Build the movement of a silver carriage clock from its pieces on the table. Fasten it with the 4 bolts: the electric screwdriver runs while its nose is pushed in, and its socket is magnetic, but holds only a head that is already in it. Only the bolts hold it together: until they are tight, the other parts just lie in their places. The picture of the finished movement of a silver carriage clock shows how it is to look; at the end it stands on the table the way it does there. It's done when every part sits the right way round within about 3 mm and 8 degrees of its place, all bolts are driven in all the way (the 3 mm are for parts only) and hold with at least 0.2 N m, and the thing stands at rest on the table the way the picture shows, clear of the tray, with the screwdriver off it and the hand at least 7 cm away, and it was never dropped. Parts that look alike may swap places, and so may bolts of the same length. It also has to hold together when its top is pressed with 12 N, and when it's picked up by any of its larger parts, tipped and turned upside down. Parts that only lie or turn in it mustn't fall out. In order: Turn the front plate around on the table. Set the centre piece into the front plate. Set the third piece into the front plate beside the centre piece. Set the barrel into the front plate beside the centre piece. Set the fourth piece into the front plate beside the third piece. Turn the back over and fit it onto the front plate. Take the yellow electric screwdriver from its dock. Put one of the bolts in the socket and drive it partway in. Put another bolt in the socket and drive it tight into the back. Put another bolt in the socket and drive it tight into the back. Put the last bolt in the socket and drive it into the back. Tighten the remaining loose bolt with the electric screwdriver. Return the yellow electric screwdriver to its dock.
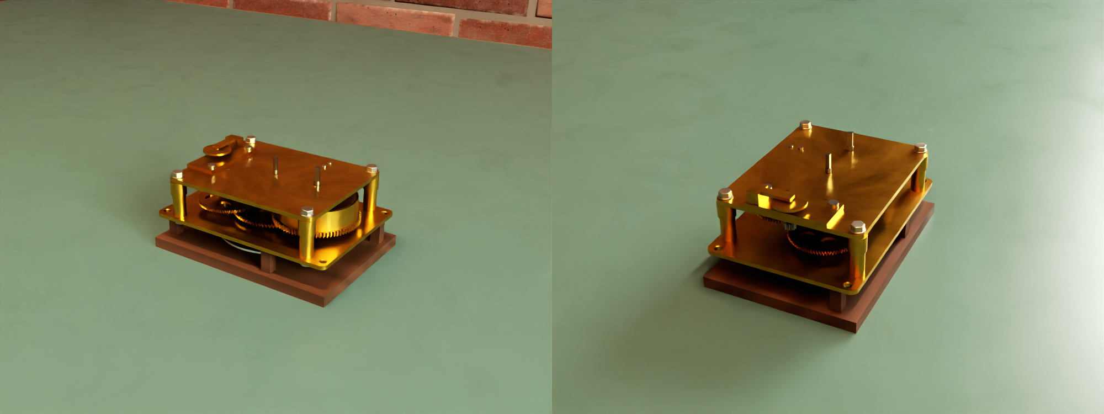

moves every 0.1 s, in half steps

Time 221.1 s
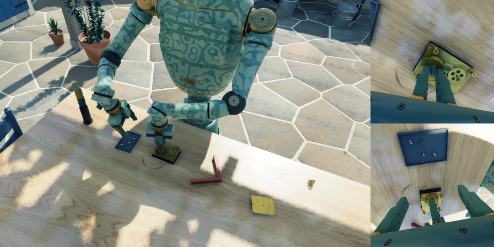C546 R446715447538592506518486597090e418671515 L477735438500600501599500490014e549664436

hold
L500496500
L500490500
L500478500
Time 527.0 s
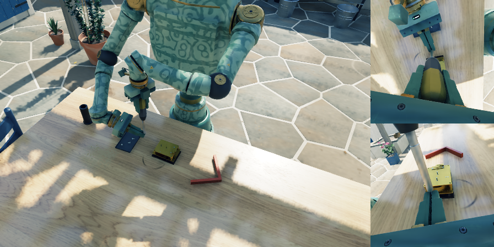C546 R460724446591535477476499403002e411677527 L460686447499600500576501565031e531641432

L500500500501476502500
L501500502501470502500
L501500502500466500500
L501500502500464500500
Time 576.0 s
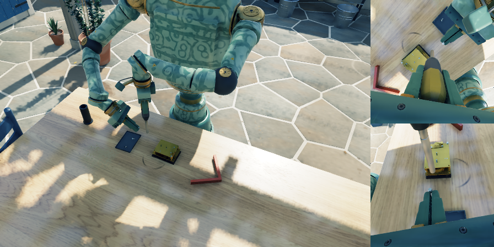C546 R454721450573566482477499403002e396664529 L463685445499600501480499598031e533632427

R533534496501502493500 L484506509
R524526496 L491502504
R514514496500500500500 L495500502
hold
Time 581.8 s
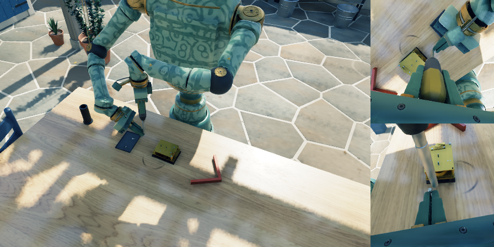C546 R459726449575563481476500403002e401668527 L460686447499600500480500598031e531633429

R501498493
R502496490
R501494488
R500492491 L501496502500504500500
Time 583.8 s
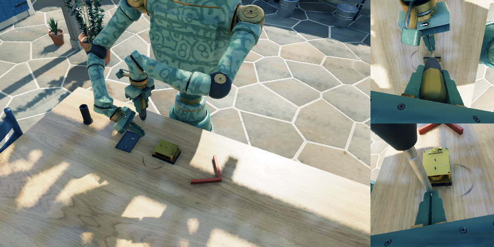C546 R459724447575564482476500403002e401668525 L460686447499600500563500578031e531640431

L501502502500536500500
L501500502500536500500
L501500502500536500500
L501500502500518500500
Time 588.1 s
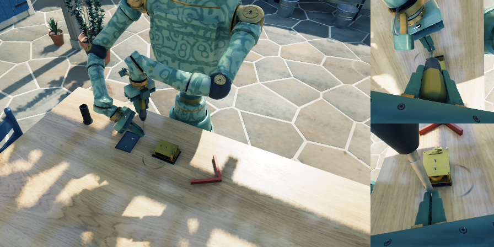C546 R459724447575563481476500403002e401668525 L460686447499600500577501564031e531641432

R500500500500500500512
hold
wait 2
R501498502
L501496502
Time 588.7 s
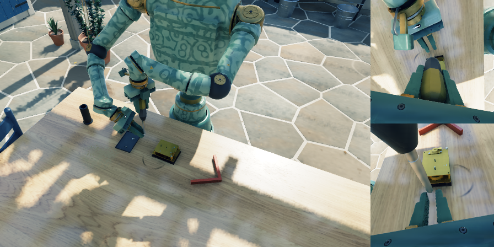C546 R459724447575563481476500403014e401668525 L460686447499600500577500564031e531641432

R497496503 L501490502
R495494502 L501486502
R496492502500498500500 L503482501500498500500
R501492497499496498497 L506478499501496502500
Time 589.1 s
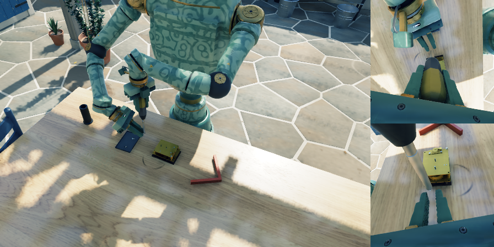C546 R459723447575563482476500403014e400667525 L460684447499600500577500564031e530639431

R506492495499492498507 L519482498502490504500e522500490
R511490491499490498500 L534494498502484505500
R515490489499488498500 L548510498506476508500
R517492490500486496500 L557518494507470510500
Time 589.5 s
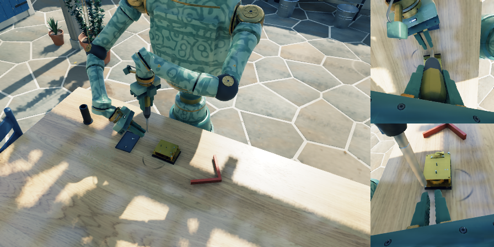C546 R460721445577562486482500402011e402667521 L465683446496600501571502570031e538641428

R517492488500486496500 L561520494509468509500
R517492488500488496497 L562522496509468509500
R515492489500488496500 L557522496509470509500
R515490489500486496500 L556522497510472507500
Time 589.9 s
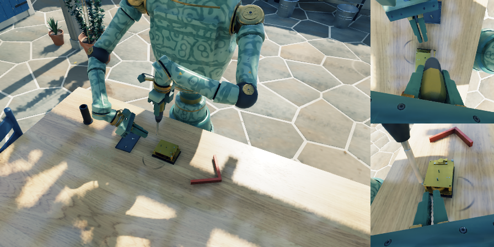C546 R464720443580559494492501400006e406667515 L479688445486599505550502586031e556647426

R515490489498486496500 L540524497507480506500
R515490489498488496494 L522526499503490503500
R515490489500488496500 L509524500502496499500e514526511
R515492489500488496500 L503516501
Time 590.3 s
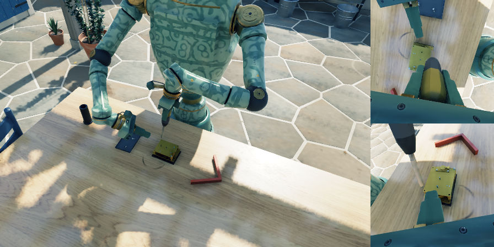C546 R467718440583556502502500400000e409666508 L485694444483598507541500591031e564652428

R515492489498488496500 L501508502
R514492492498490496500
R509492496499492498500
R505496498 L500498500501500502500
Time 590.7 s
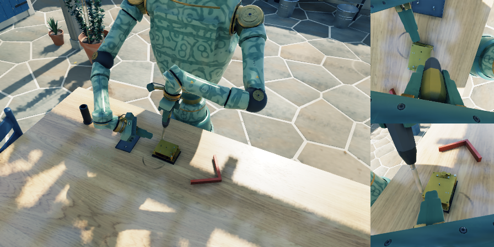C546 R470716438584554508510499400000e413665503 L485695444484598507541500591031e564653429

R504498498500498500500
hold
hold
hold
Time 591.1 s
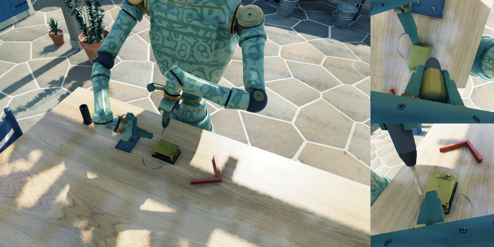C546 R470716438584554509511499401000e414665503 L485696444483598508541500591031e565654429

hold
hold
hold
hold
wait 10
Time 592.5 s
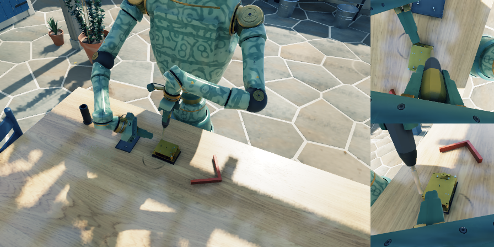C546 R470716438584554508511499401000e414665503 L485695444483598508541500591031e565654429

hold
hold
hold
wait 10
L499498503
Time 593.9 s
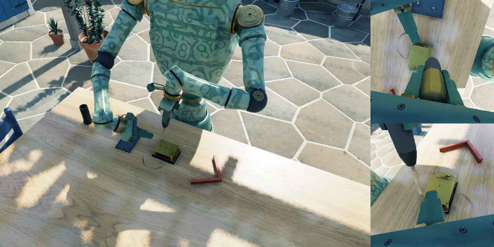C546 R470716438584554508511499401000e414665503 L485695444483598508541500591031e565654429

L498500501
L498504501
L498504501
L499502503
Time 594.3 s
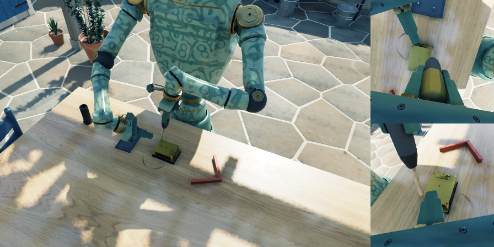C546 R470716438584554508511499401000e414665503 L484696444483598508541500591031e564654429

L501500502
hold
L502498499
L502498499
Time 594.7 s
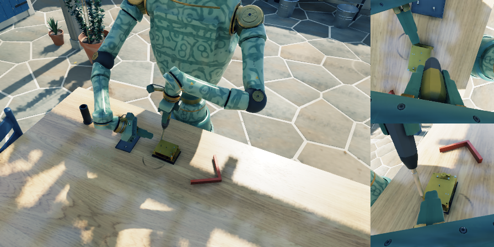C546 R470716438584554508511499401000e414665503 L484697444483598508541500591031e564654430

hold
L503498501
L501498502499500498500
L497498503498500496500
L493498503498500495500
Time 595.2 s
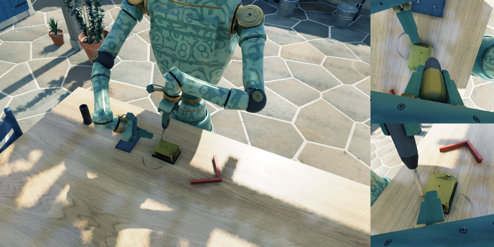C546 R470716438583554508511499401000e414665503 L484697444484598507541500591031e564654429

L491496504498500495500
L491496504498500495500
L492496506498500495500
L492496506498500495500
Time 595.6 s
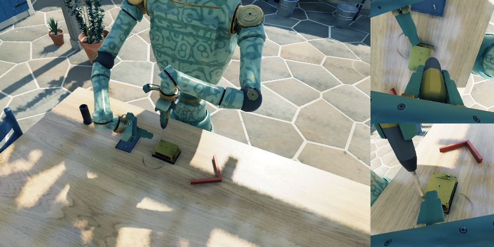C546 R470716438583554508511499401000e414665503 L482697445489599505541500591031e559652429

L492496506497500493500
L492496506498500495500
L491496504498500495500
L491498504498500495500
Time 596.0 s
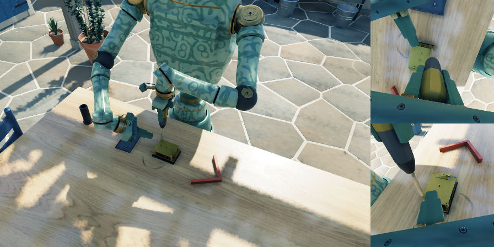C546 R470716438584554508511499401000e414665503 L481697446493600503541500591031e554650428

L490496507498500495500
L492496506498500495500
L492496506498500495500
L495498502
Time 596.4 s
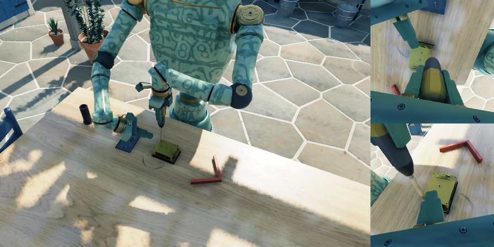C546 R470716438584554508511499401000e414665503 L479697447498600501541500591031e549648428

hold
hold
hold
L502498504
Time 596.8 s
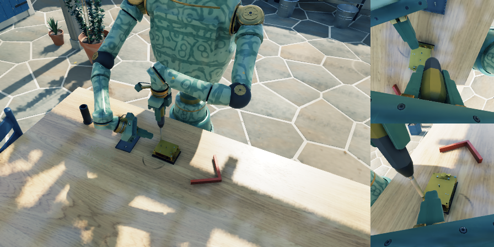C546 R470716438584554508511499401000e414665503 L478697447499600501541500591031e549648428

hold
L499498503
hold
hold
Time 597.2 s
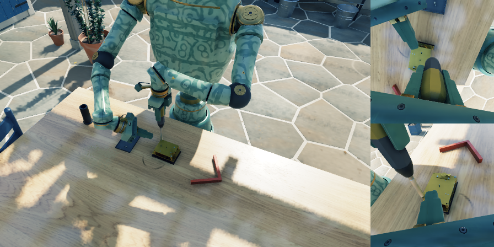C546 R470716438584554508511499401000e414665503 L478697447499600501541500591031e549648428

L501500502
L501502502
L501504502
L501504502
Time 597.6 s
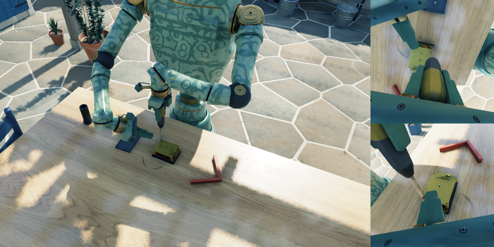C546 R470716438583554508511499401000e414665503 L478698447499600500541500591031e549648428

L501498502
hold
hold
hold
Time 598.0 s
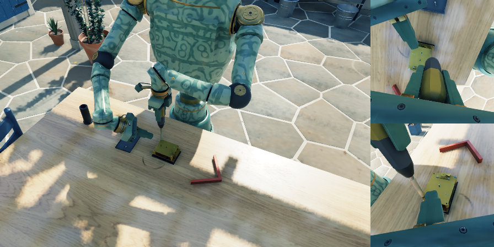C546 R470716438584554509511499401000e414665503 L478698447499600500541500591031e549648428

L499496503
hold
hold
hold
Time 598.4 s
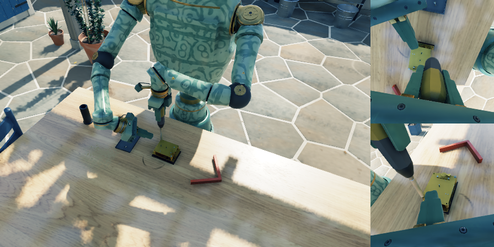C546 R470716438584554508511499401000e414665503 L478698447499600501541500591031e549648428

hold
hold
hold
hold
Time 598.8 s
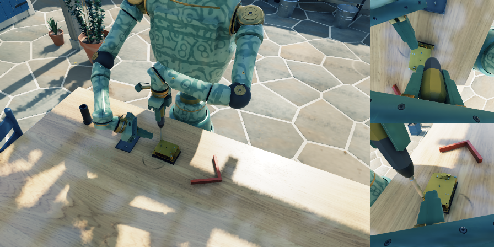C546 R470716438584554508511499401000e414665503 L478697447499600500541500591031e549648428

hold
hold
hold
hold
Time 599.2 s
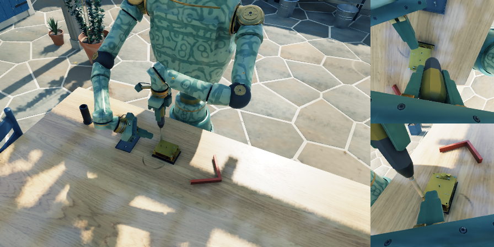C546 R470716438584554508511499401000e414665503 L478697447499600500541500591031e549648428

hold
hold
hold
hold
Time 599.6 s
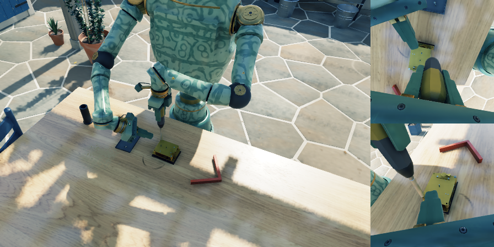C546 R470716438584554508511499401000e414665503 L478697447499600500541500591031e549648428

hold
hold
hold
hold
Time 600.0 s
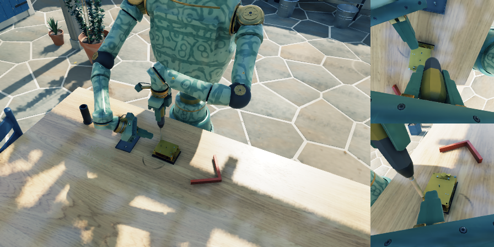C546 R470716438584554508511499401000e414665503 L478697447499600500541500591031e549648428

hold
hold
hold
hold
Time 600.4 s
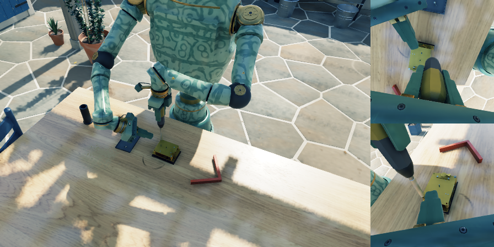C546 R470716438584554508511499401000e414665503 L478697447499600500541500591031e549648428

hold
hold
hold
hold
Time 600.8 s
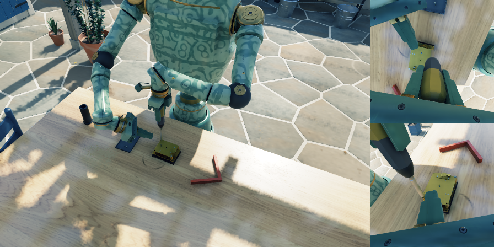C546 R470716438584554508511499401000e414665503 L478697447499600500541500591031e549648428

hold
hold
hold
hold
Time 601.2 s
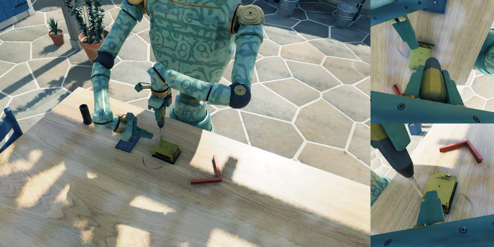C546 R470716438584554508511499401000e414665503 L478697447499600500541500591031e549648428

hold
hold
hold
hold
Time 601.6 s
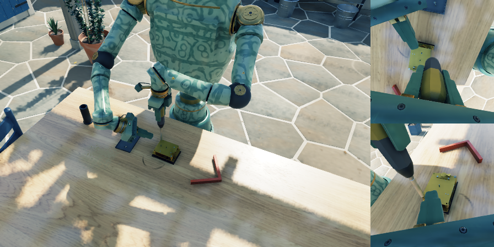C546 R470716438584554508511499401000e414665503 L478697447499600500541500591031e549648428

hold
hold
hold
hold
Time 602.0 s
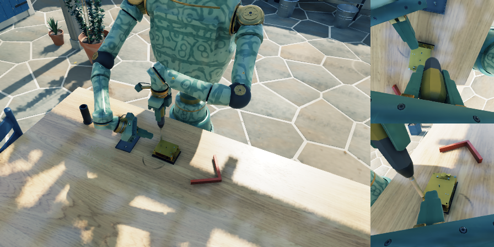C546 R470716438584554508511499401000e414665503 L478697447499600500541500591031e549648428

hold
hold
hold
hold
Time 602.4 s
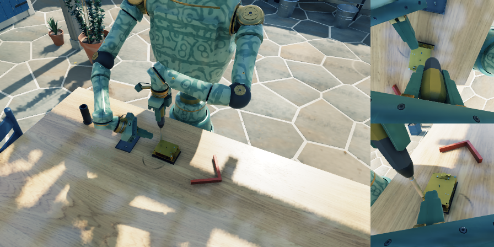C546 R470716438584554508511499401000e414665503 L478697447499600500541500591031e549648428

R503500501 L501498502
R505502502 L501500502
R512508503 L501502502
R523514503 L501506502
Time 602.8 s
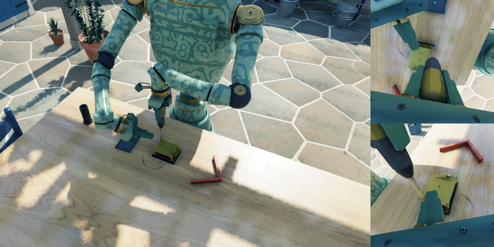C546 R471717438584554508511499401000e414666503 L478698447499600500541500591031e549648428

R532520503 L500510500
R539524504 L500510500
R544528504 L501508502
R546530505 L501508502
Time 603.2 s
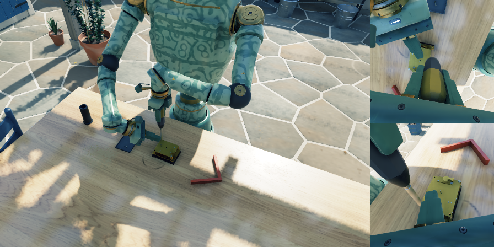C546 R479722439584554509511499401000e419668502 L478698447499600500541500591031e549649428

R544528504 L499508503
R535526504
R523526503
R511520500
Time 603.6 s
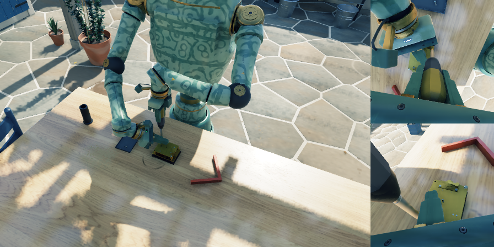C546 R487728440584554509511499401000e425671501 L478699447499600500541500591031e549649428

R504514498
R500510500
R500508500
hold
